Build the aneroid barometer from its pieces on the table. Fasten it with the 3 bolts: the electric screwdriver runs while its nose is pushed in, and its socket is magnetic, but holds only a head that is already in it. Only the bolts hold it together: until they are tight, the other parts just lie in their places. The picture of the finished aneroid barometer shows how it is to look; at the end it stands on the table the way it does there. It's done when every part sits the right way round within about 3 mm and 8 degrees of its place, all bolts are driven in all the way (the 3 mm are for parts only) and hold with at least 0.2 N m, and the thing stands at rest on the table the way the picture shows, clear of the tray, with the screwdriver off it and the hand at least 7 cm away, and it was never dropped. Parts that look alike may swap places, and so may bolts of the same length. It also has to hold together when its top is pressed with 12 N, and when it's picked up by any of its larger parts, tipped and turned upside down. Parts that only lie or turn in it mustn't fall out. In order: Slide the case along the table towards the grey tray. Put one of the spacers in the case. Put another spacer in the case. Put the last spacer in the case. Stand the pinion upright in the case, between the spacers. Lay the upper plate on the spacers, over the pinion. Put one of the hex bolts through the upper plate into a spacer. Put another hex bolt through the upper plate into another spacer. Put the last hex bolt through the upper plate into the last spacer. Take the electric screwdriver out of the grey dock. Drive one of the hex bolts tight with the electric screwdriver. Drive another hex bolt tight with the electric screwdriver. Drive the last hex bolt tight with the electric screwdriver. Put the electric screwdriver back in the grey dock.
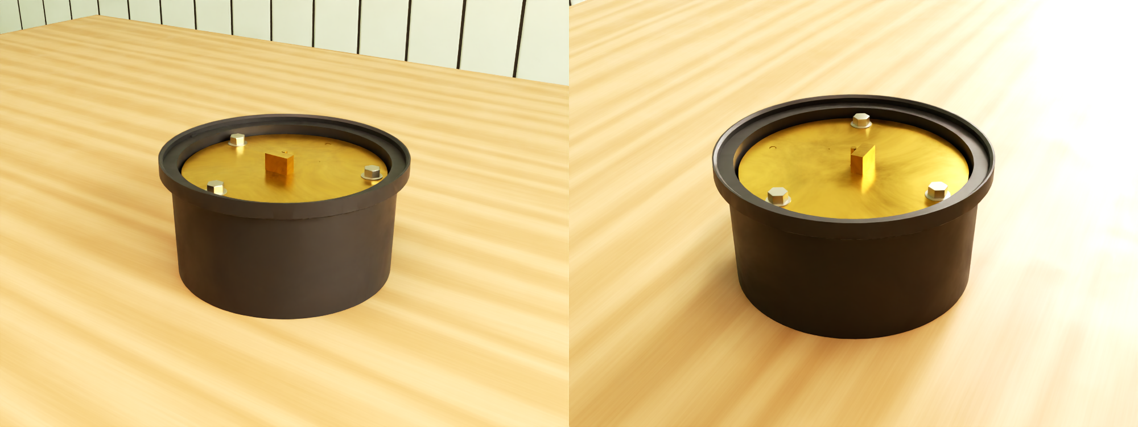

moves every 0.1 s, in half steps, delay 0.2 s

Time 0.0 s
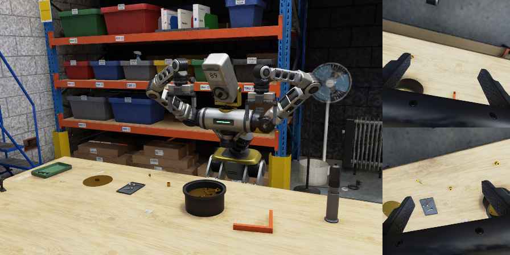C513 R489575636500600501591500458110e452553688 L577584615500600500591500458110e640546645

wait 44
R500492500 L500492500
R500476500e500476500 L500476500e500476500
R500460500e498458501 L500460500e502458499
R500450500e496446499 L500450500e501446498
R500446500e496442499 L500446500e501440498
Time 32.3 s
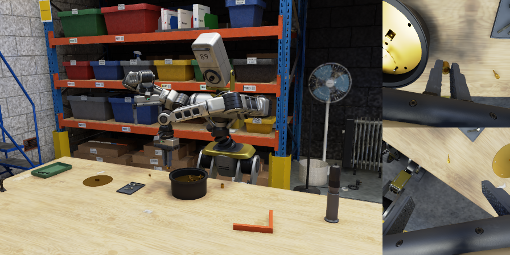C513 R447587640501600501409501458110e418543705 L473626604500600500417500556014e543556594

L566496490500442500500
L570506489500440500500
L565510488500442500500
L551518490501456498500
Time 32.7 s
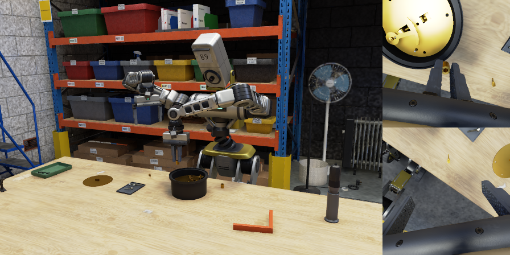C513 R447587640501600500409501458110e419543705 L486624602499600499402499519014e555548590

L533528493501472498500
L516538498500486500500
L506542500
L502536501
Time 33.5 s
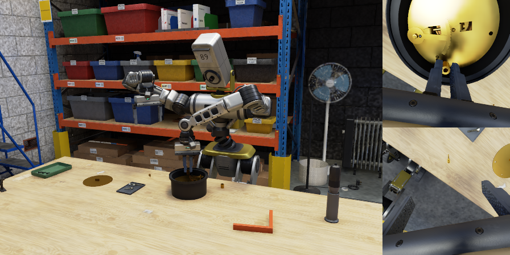C513 R447587640501600500409501458110e419543705 L494636600500600499400500495014e559551587

hold
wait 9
L501502502
L501504502
L501506502
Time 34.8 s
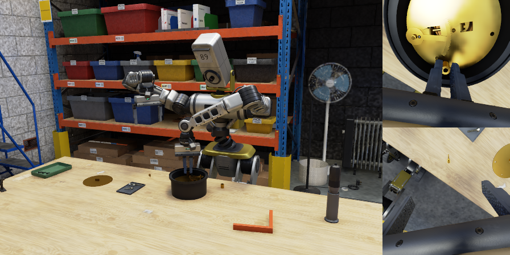C513 R447587640501600501409501458110e419543705 L494637600500600499400500495014e559552586

L500506500
L502504499
hold
hold
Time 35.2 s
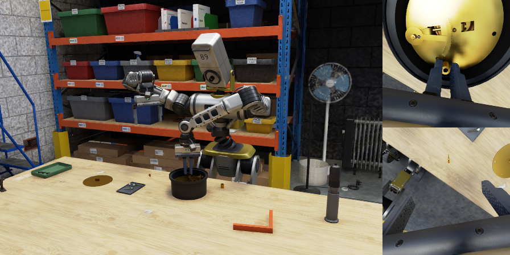C513 R447587640501600500409501458110e419543705 L494638600500600499400500496014e558552586

hold
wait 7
L500502500499500498514
L500502500499500498506
L498500501500500500500
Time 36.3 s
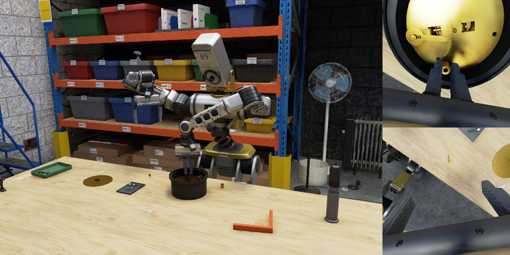C513 R447587640501600501409501458110e419543705 L495638600500600499400500495027e558552586

hold
hold
L501494502
L502488501
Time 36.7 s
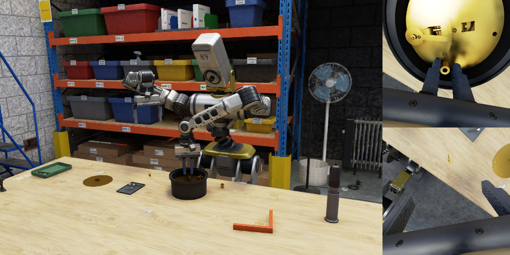C513 R447587640501600501409501458110e419543705 L494638600500600499400500495020e558552586

L508474500500498500500
L514462498
L537464498500494500500
L564476499500488500507
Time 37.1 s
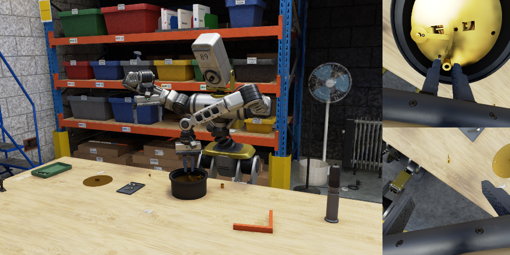C513 R447587640501600501409501458110e419543705 L496633600500600499400500495020e561549587

L588490496502484499500
L603500496502482499500
L604504493500482500500e595482496
L599502491500482500500
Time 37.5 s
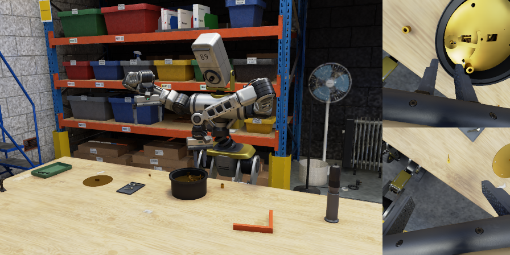C513 R447587640501600501409501458110e418543705 L514630600500600500401500484027e577544584

L577506493502486499500
L551514498501490498500
L527528499
L510540497
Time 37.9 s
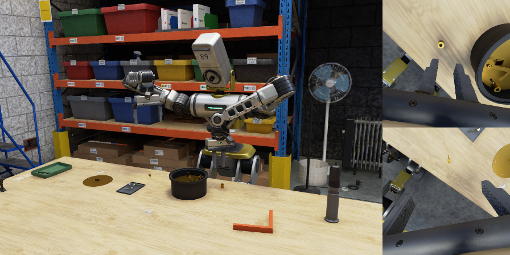C513 R448587640501600501409501458110e418543705 L531631599499600500404500473027e594543585

L502548499
L496546501
L496534501e490530488
L498520501
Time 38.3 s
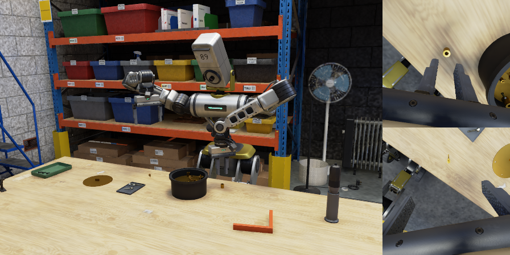C513 R447587640501600501409501458110e418543705 L532641598500600500404500473027e591548582

L500508500
Le503508497
hold
hold
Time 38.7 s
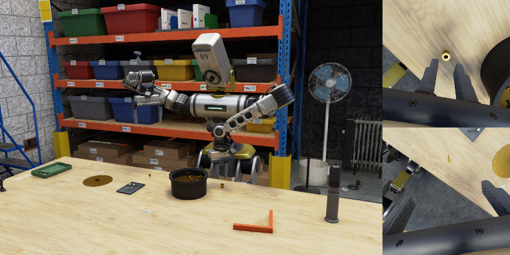C513 R447587640501600500409501458110e419543705 L532643599500600500404500473027e591551581

hold
hold
L500500500
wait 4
L502504499
L502510499
L502520499
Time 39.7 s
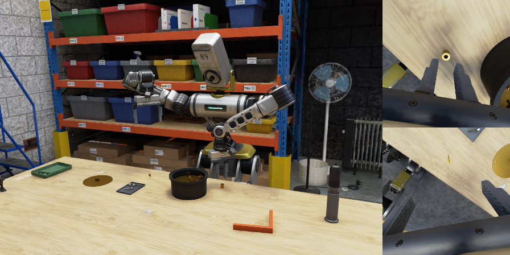C513 R447587640501600501409501458110e418543705 L532644598500600500404500473027e591552581

L502528501
L502534501e498530492
L501534502e503540489
L500524500
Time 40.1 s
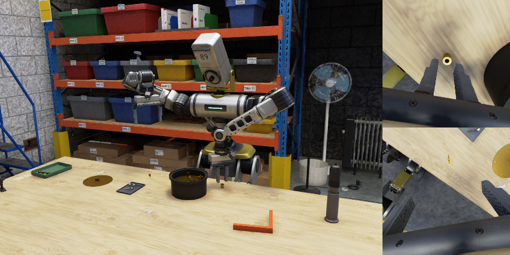C513 R447587640501600500409501458110e419543705 L532649599500600500404500473027e590556580

L499512498
hold
hold
L500500500501500502473
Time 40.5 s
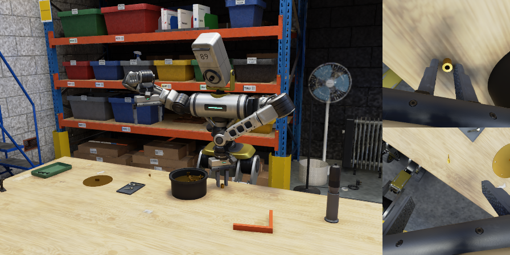C513 R447587640501600501409501458110e418543705 L532653598500600500404500473027e590560579

hold
hold
hold
hold
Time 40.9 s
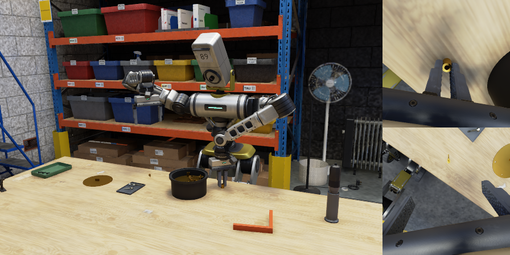C513 R447587640501600501409501458110e418543705 L532653598500600500404500473014e591560579

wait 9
L500500500
L500496500
L500488500
L500468500
L501448498
L501432498
L501422498
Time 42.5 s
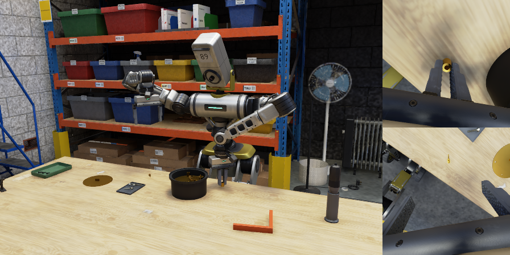C513 R447587640501600501409501458110e418543705 L532648598500600500404500473014e593556580

L499420498499498498500
L494426493499494498500
L476442480500486500500
L455460465502478499500e470480504
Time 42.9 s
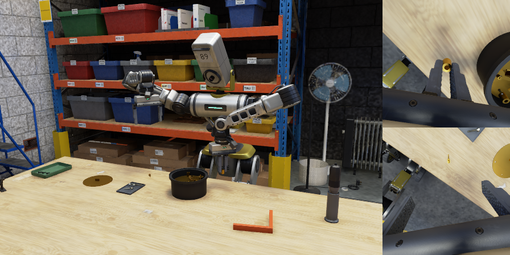C513 R447587640501600501409501458110e418543705 L532631598500600500404500472014e598549583

L434478450502470499500
L423494441500464500500
L420506437498462501500
L425514440498464501500
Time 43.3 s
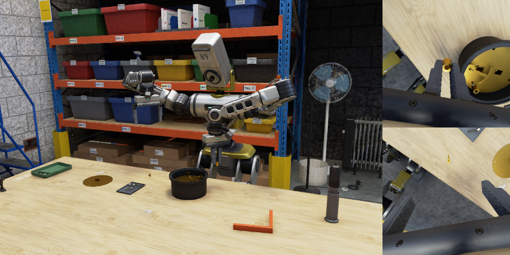C513 R447587640501600500409501458110e418543705 L521623589500600501411501454014e587547583

L439526453498472501500
L458536468498480501500
L477546484499490502500
L488550495501496502500
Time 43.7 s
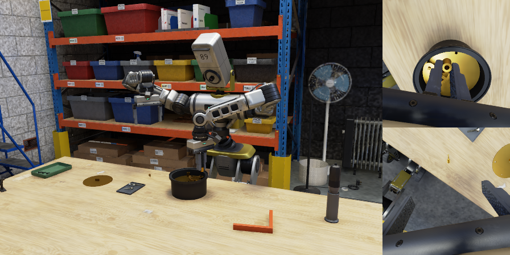C513 R447587640501600500409501458110e419543705 L506627578501600501424501435014e574552582

L498544501
L501534502
L500520500
L499510498
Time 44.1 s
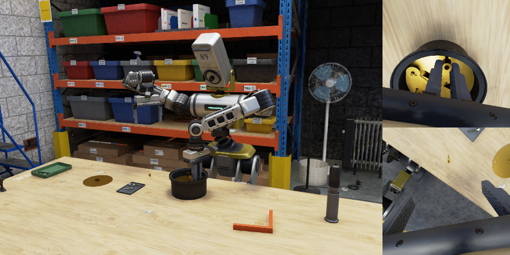C513 R447587640501600501409501458110e418543705 L504637577500600501427501432014e571557581

hold
hold
hold
hold
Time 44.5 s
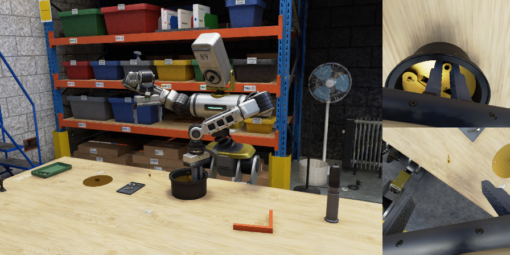C513 R447587640501600501409501458110e418543705 L504639577500600501427501432014e571557581

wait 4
L502504501
hold
L502506499
hold
hold
hold
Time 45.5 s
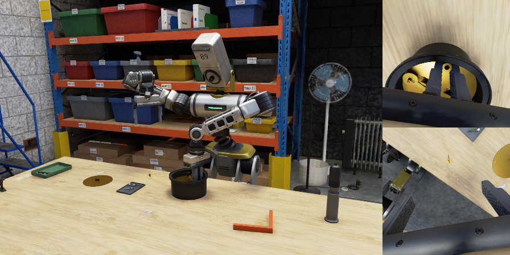C513 R447587640501600500409501458110e418543705 L505640577500600501427500432014e571558581

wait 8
L502502499500500500514
L502502499500500500506
L500502500
hold
L500498500
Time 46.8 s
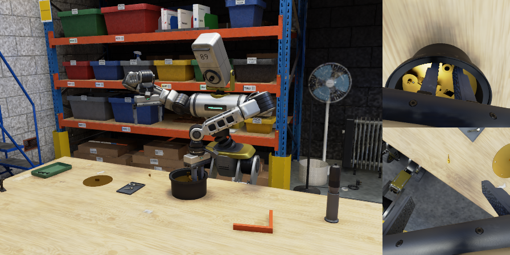C513 R447587640501600501409501458110e418543705 L505640577500600501427501432020e572558581

L500492500
L500478500
L500456500
L502442499
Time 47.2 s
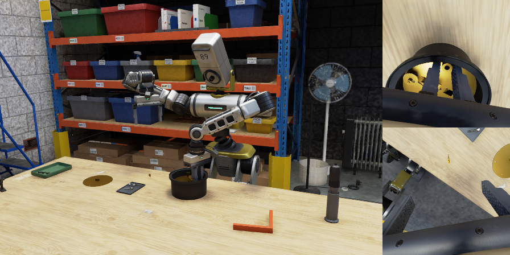C513 R447587640501600501409501458110e418543705 L505638577500600501427501432020e572557581

L503438497
L513448494498500499500
L528466490
L551488483497500497500e540482501
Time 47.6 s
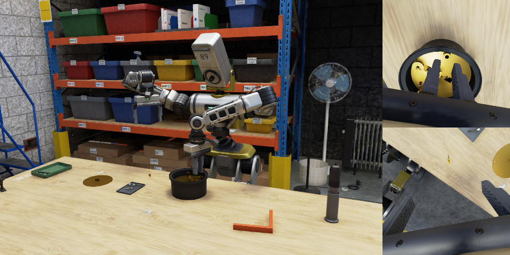C513 R447587640501600501409501458110e418543705 L506626576500600500427500432020e575551582

L571504474494500493500
L587510469494502493500
L600514470494502493500
L606514470492500492500
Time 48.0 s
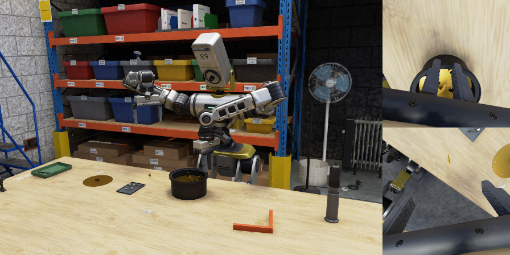C513 R447587640501600500409501458110e418543705 L521625571504600496426500432020e587548582

L605512468492500492500
L603508467494500493500
L602510471494500493500e585524515
L601510474492502492500e586536519
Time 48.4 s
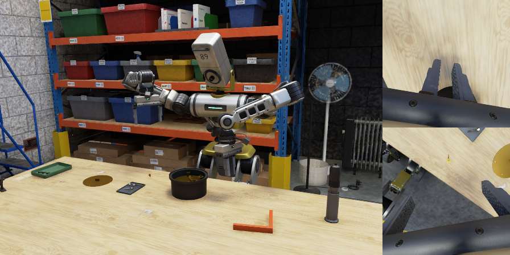C513 R447587640501600501409501458110e418543705 L543627564508599491426500433020e605549584

L603512473492502492500
L600512472493500491500e577542530
L595508469493500491500
L595510467492500492507
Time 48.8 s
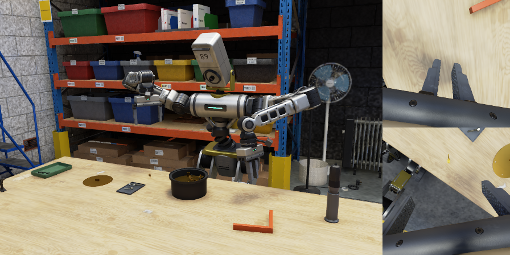C513 R447587640501600500409501458110e418543705 L565630558513598485426500433020e624557590

L597512468492500492500
L600514472492502494500e563544545
L601514469492502494500
L603514469492500492500
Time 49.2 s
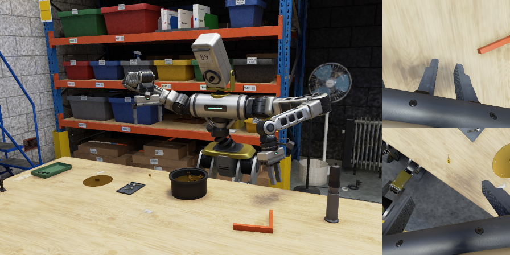C513 R447587640501600500409501458110e419543705 L584632552518596480425500434027e634562596

L601512469492500492500
L601512469492500492500
L598514470492500494500
L595514469492500494500
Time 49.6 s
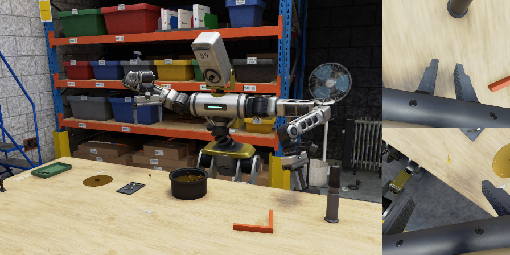C513 R447587640501600501409501458110e418542705 L609635544523594474425500434027e647571609

L598512466492500492500
L600510465492502492500e516520529
L601510469492502494500
L600510472492500494500
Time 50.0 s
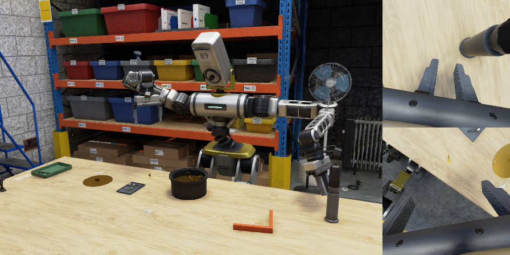C513 R447587640501600500409501458110e418543705 L631638537527591468424500435027e652575616

L599510474492500492500
L601510474492500492500
L604510473492500494500
L602510471492502494500
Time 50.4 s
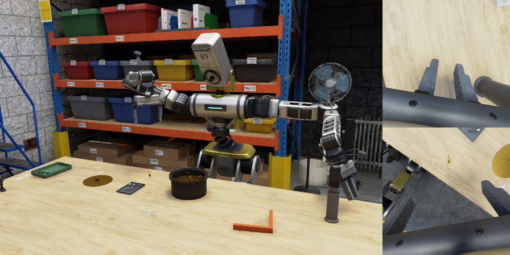C513 R447587640501600500409501458110e418543705 L653640531532587463424500435027e654577620

L598510470492502492500
L589512471492500494500
L576512474493500496500
L555510480495500495500
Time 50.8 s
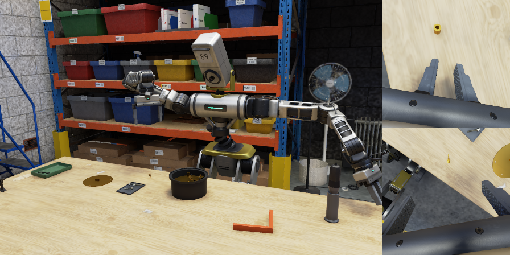C513 R447587640501600500409501458110e418543705 L674643525535584458424500435027e652577617

L532506487497500497500
L514500492
hold
hold
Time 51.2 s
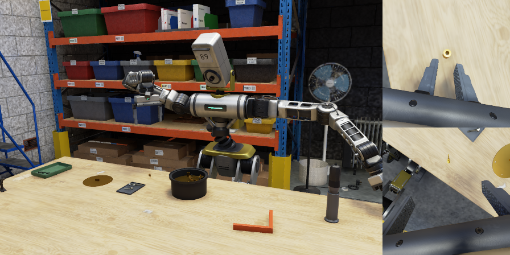C513 R447587640501600500409501458110e418543705 L683644522537582456424500436027e651576614

hold
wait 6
L499504498
L501506496
L506514492
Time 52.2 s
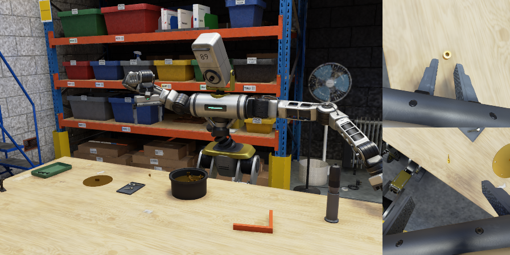C513 R447587640501600501409501458110e418543705 L683644522537582456424500436027e650576613

L511522488
L514526484499500498500
L514526484
L511520488
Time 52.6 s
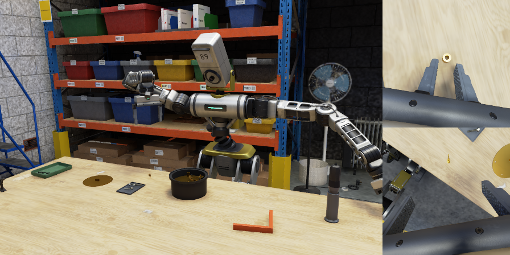C513 R447587640501600500409501458110e418543705 L685648519537582456424500436027e647577608

L509514493
L503508497
hold
hold
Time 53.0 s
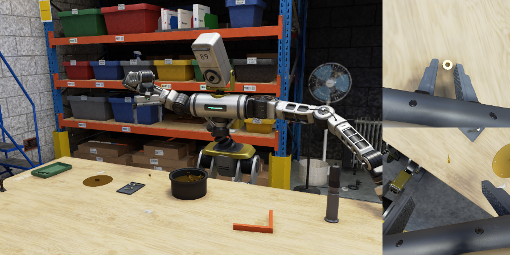C513 R447587640501600500409501458110e418543705 L687652517537582456424500436027e644579604

L500500500500500500473
hold
L499500498
hold
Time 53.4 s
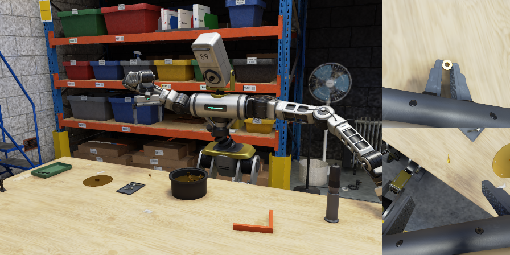C513 R447587640501600500409501458110e418543705 L687652517537582456424500436014e644579604

hold
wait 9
L500494500
L500488500
L498484501
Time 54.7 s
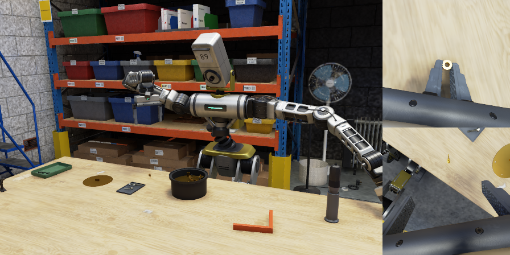C513 R447587640501600501409501458110e418543705 L687651517537582456424500436014e644579604

L492482502500502500500
L477484507500508500500
L458490514501512502500
L435492520501518502500
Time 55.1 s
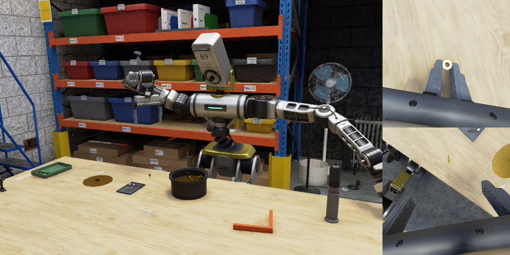C513 R447587640501600501409501458110e418543705 L684648518536582455422500438014e647577608

L417488523500524500500
L404488527500528500500
L395492532500530500500
L393494532500530500500
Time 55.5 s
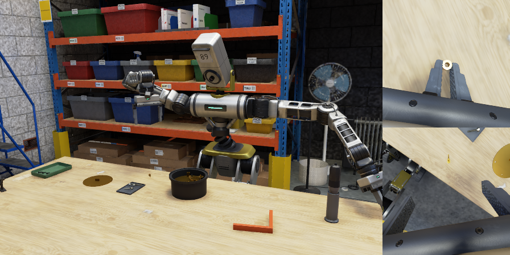C513 R447587640501600501409501458110e418543705 L667645523528582450413500451014e653577619

L395492532501530502500
L397490531502530501500
L399488533502530501500e508508521
L402488534500530500500
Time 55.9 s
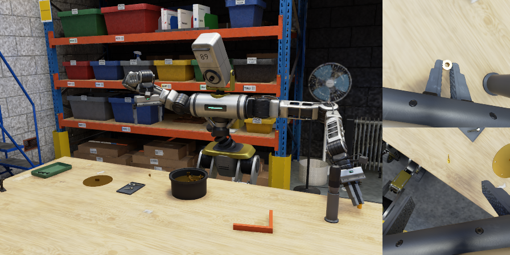C513 R447587640501600501409501458110e418543705 L644643530516582445404500472014e656577626

L404488535500530500500
L403488534501530502500
L403492534502530501500
L403492534502530499500
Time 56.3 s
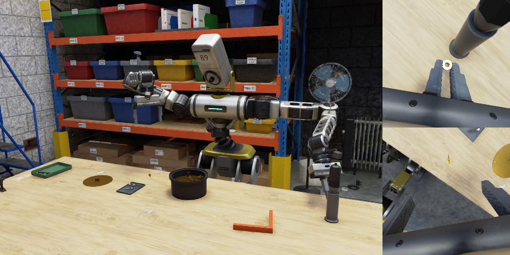C513 R447587640501600501409501458110e419543705 L623640537504581442400500494014e657578629

L399492533500530500500
L397490533501528502500
L397488533501528502500
L397486533500530500500
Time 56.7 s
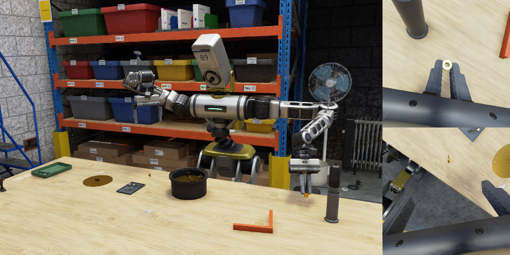C513 R447587640501600501409501458110e419543705 L601638545491582443401500516014e656577626

L397486533500530500500
L400486535500530500500
L401486532500530500500e473486447
L403488532500528500500
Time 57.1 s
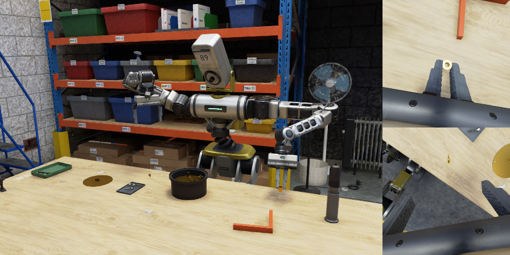C513 R447587640501600501409501458110e419543705 L579635552478582446407500538014e652577617

L405488531501528502500e463484442
Re500506500 L403486532501530502500
L395482534500530500500e444480435
Re502506499 L393486534502530499500
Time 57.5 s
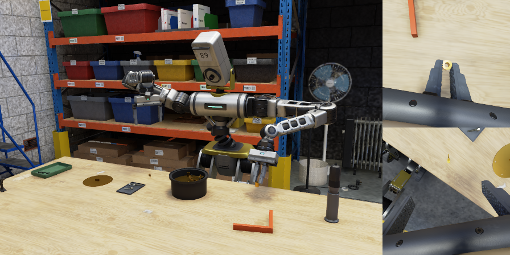C513 R447587640501600501409501458110e418542705 L558632559467581452418500557014e644574605

L394486530500530500500e428472435
L397492531500530500500
L399486531501528502500
L402492536501528502500e421486456
